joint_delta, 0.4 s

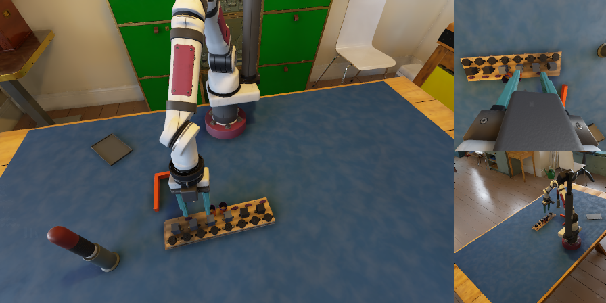R joints 20 32 102 -10 44 -26, 414 -145 112, 13 -3 -99, -10 -99 2, 44. Camera 654 -95 614, -63 9 -77, 18 98 -3

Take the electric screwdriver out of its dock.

R621493476567421472513
